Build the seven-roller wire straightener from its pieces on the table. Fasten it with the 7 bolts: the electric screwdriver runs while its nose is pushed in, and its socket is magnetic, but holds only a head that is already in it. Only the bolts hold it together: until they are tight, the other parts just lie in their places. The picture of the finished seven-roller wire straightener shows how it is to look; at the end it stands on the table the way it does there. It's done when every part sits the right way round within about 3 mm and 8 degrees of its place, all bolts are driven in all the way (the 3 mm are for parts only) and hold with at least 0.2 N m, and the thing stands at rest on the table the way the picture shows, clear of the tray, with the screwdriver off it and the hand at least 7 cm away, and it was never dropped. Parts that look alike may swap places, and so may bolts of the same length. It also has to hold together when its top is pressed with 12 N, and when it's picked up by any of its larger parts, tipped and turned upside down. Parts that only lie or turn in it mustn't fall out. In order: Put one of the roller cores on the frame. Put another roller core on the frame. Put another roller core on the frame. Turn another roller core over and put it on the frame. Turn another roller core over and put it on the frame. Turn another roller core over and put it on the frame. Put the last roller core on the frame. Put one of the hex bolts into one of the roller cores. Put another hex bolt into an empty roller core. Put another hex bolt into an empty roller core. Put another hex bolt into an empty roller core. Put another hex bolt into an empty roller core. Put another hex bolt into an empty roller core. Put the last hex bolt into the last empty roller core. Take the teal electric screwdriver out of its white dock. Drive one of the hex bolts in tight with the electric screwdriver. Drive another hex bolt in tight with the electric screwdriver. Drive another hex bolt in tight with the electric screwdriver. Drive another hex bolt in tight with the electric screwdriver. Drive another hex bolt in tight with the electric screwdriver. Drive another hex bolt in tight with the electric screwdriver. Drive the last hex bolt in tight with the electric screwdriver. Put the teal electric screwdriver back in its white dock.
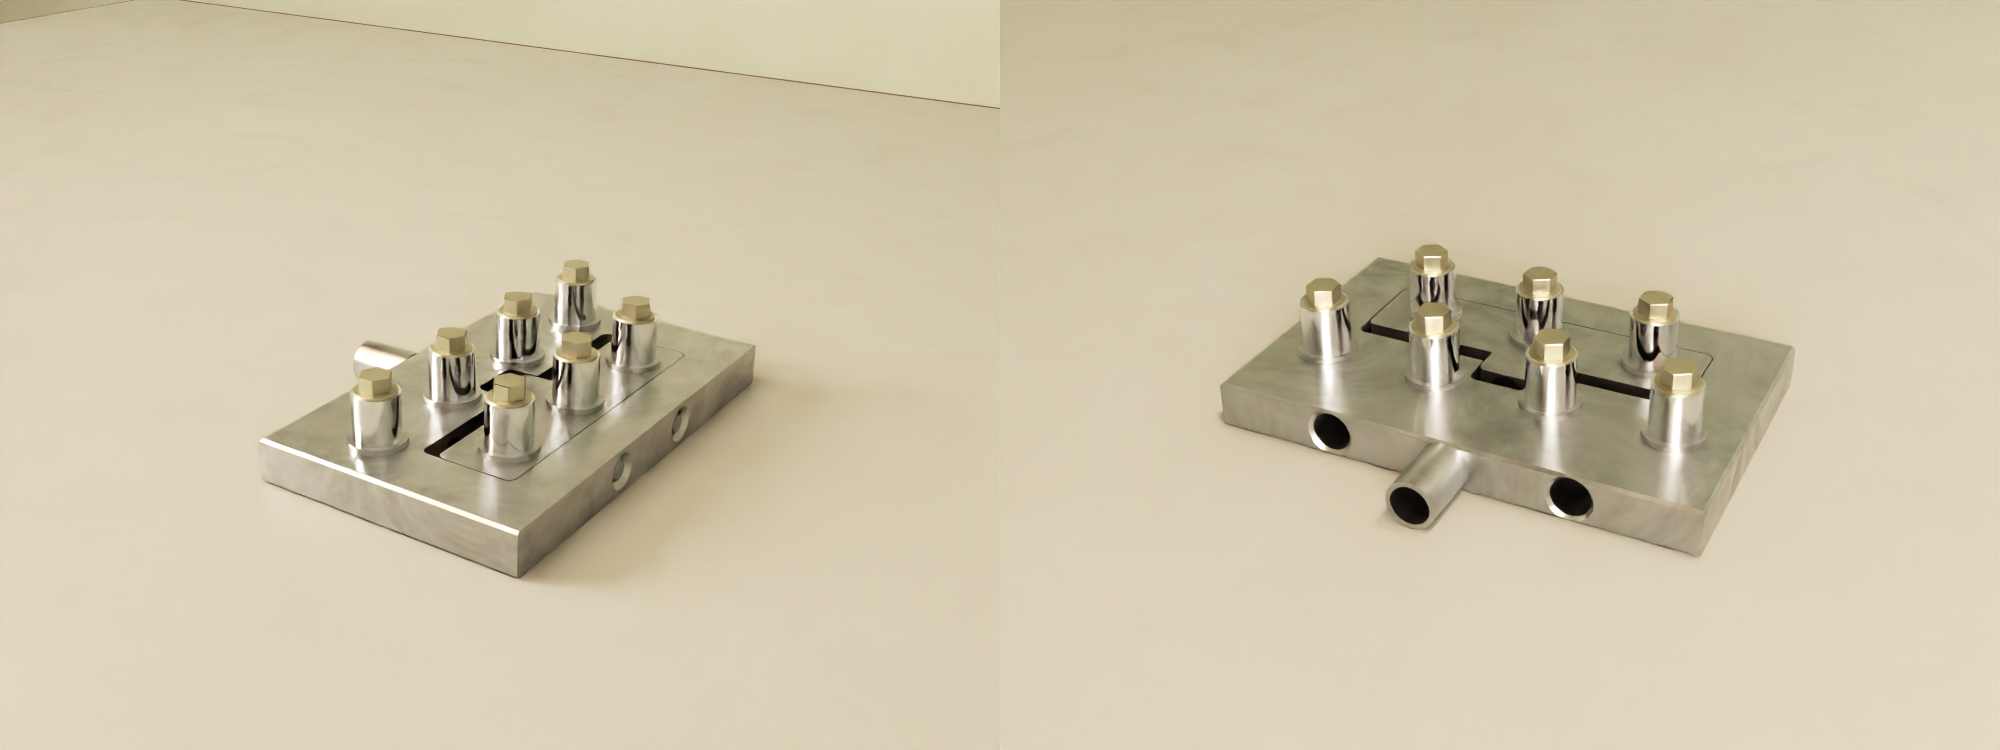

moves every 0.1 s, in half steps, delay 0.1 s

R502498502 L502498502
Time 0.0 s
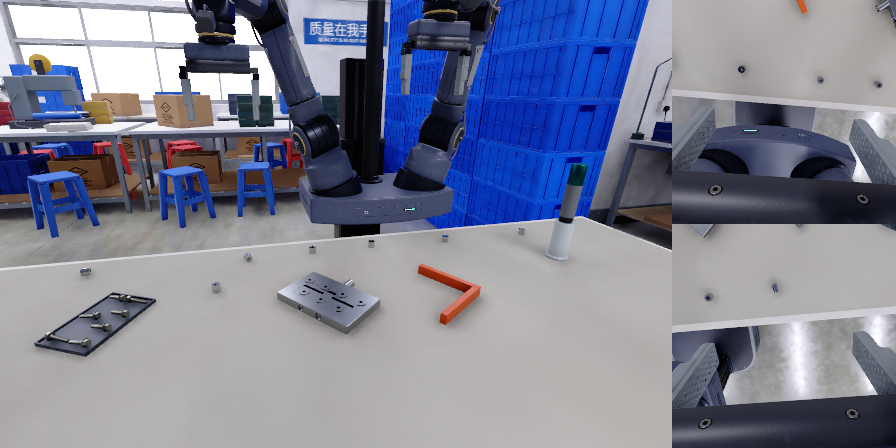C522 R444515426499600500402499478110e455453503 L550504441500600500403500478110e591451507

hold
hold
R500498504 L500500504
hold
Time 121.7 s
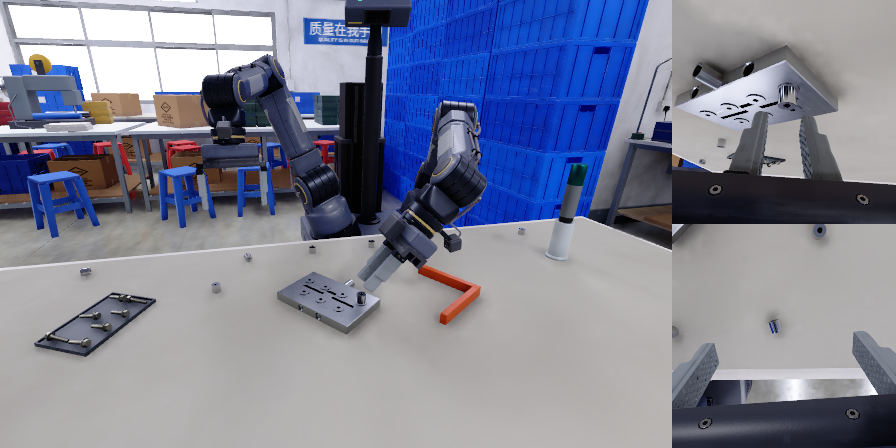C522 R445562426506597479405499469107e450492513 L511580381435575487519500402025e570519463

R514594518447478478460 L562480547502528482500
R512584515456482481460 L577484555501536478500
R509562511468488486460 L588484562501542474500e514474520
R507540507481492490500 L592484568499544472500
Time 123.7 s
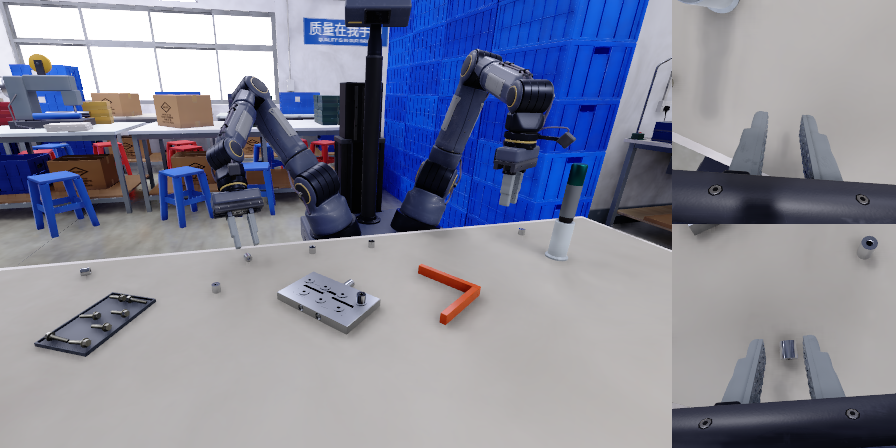C522 R448585430529579446412500453030e435505532 L602563443499600500422499437025e603487517

L586482564500496498500
L586482564500496500500
L588482564500496500500
L592484566500496500500
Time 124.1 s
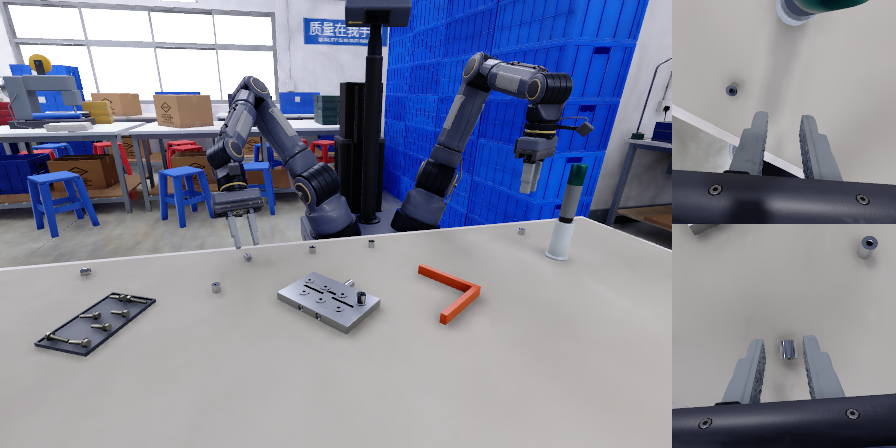C522 R448585430529579446412500453030e435505532 L620559456499600499423499436025e610488531

L590484562500494500500
L588482560502494500500
L577484553502496498500
L562486545
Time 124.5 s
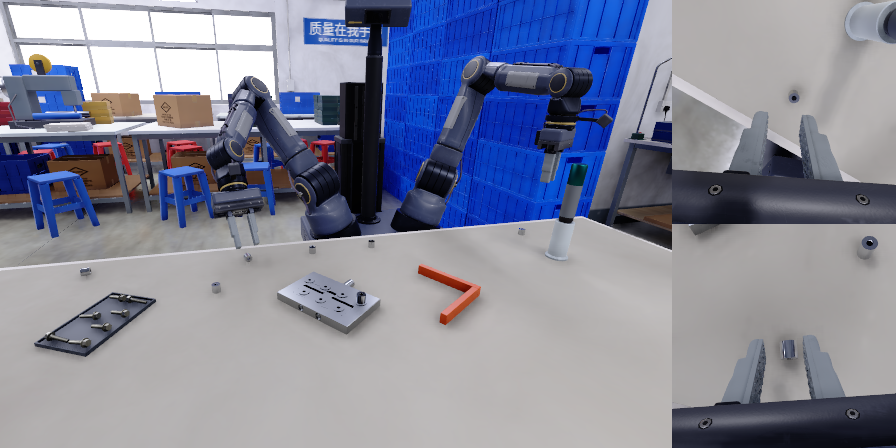C522 R448585430529579446412500453030e435505532 L639556469499600500426499433025e613490541

L542490531500498498500
L527494521
L513498509500498500500
hold
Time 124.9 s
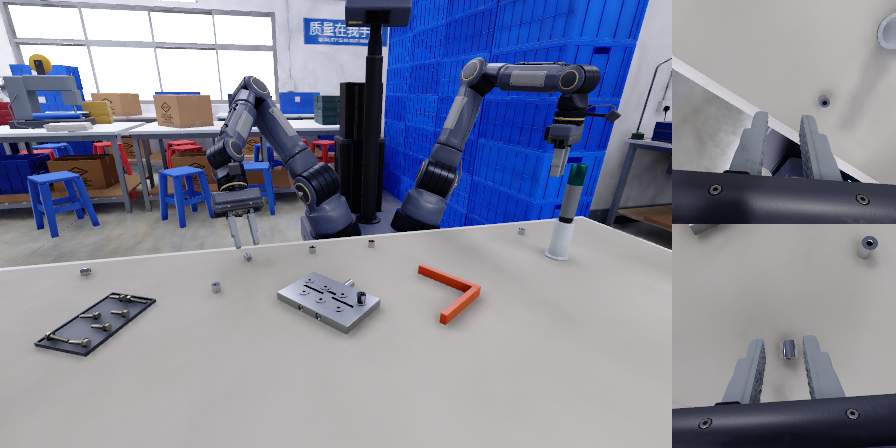C522 R448585430529579446412500453030e435505532 L647554475500600499427500432025e613491545

L502500500
hold
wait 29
R498506500
R498516498500498500500
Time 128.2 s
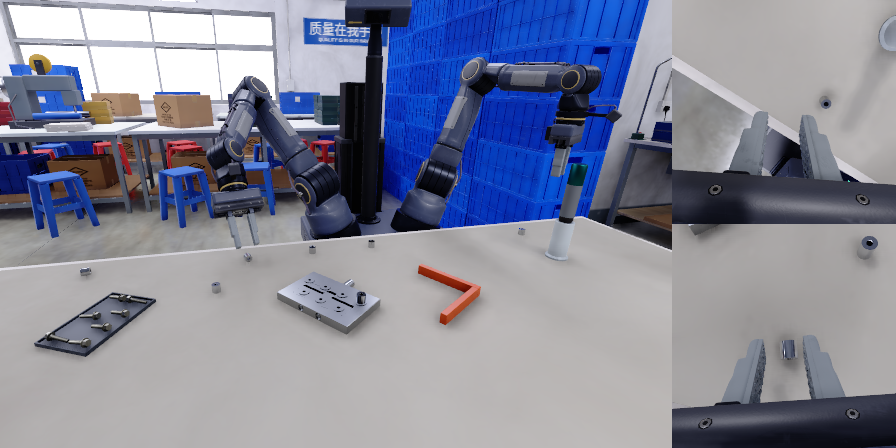C522 R448585430529579446412500453030e435505532 L647555475500600500427500432025e613491545

R498524498
R498526498
R498522500
R500516500
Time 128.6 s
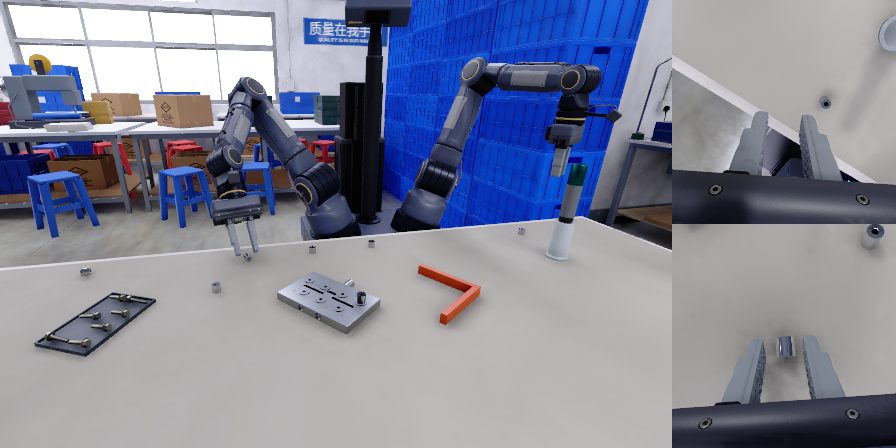C522 R448590429530579446412500452030e433506530 L647555475500600500427499432025e613491545

hold
hold
R498500500498500500479
hold
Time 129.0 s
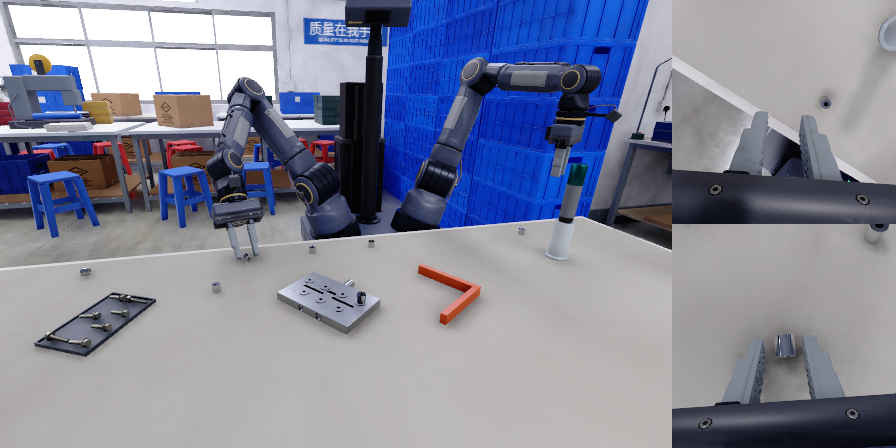C522 R448591429530579446412500452030e432507529 L647555475500600500427500432025e613491545

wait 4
R500498502500500500494
hold
hold
hold
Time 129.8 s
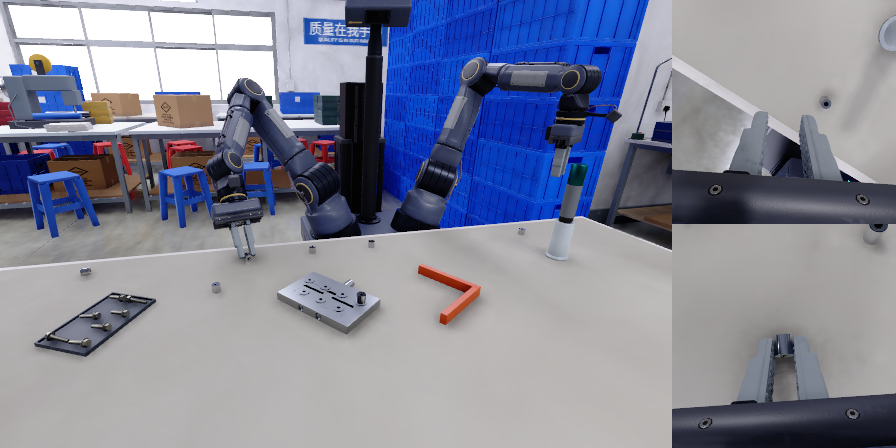C522 R448591429530578445412500452015e432507529 L647555475500600500427500432025e613491545

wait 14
R500496500
R500484500
R502472500502498502500
R508466497504496504500
R515466490509494505500
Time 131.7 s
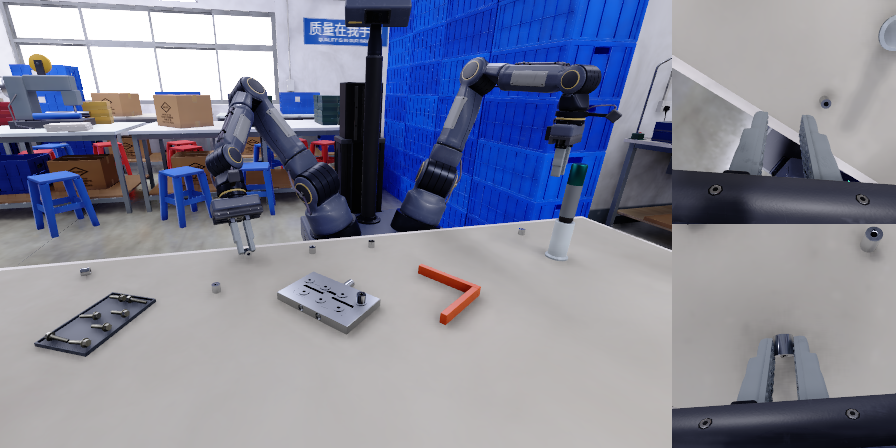C522 R448588429529579446413499451015e433506530 L647555475500600500427500432025e613491545

R524474481517488508500
R533484474524482515500
R541494469529476521500
R544498467531472525500
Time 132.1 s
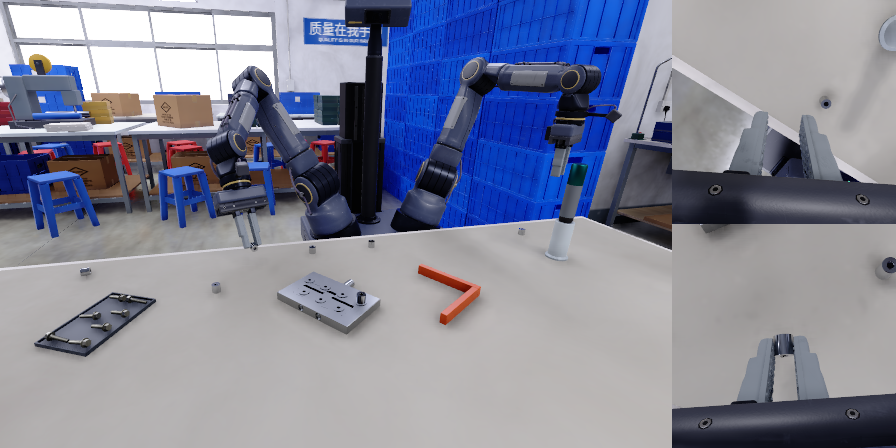C522 R453583425527588461418499443015e439499521 L647555475500600499427500432025e613491545

R542496465529474527500
R540496465527476527500e652454384
R536498468525476525500e627480399
R538502461528474529500 L498498502
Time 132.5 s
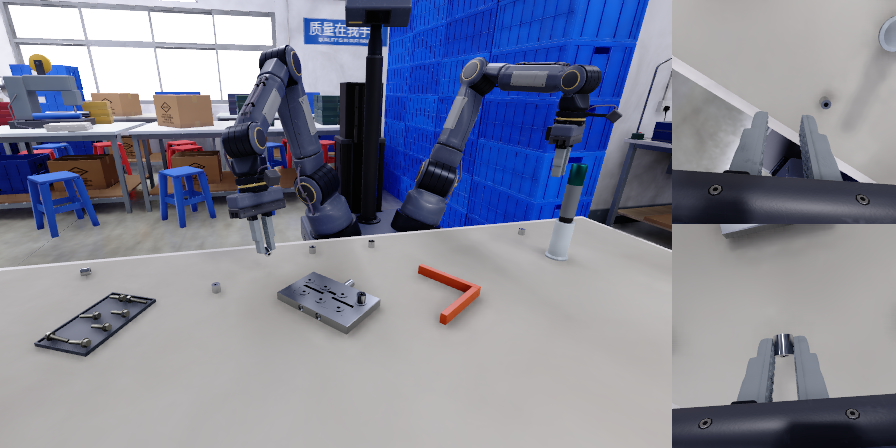C522 R462583417514598485430499428015e463488496 L647555475500600500427500432025e613491545

R547498452531468539500
R556496445532464547500
R556492443530462549500
R556490441526462551500
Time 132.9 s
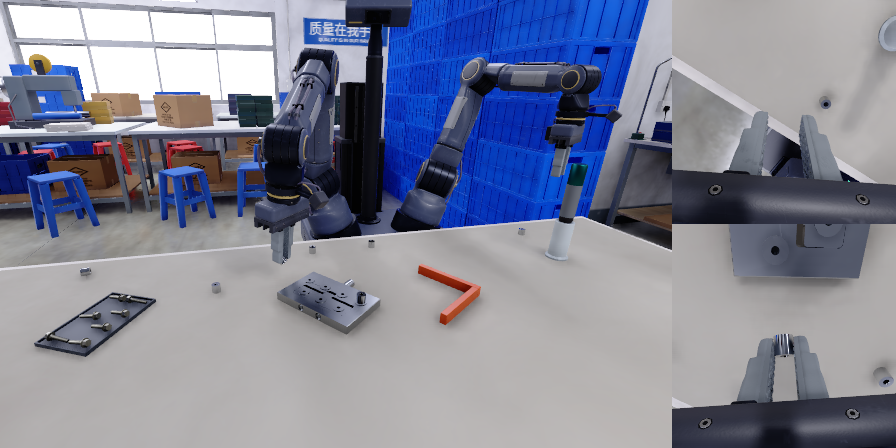C522 R473582406486599507449499414015e488490475 L647555475500600500427500432025e613491545

R554488441522462552500
R555488439518462554500
R555488437515462557500
R549494440510464553500
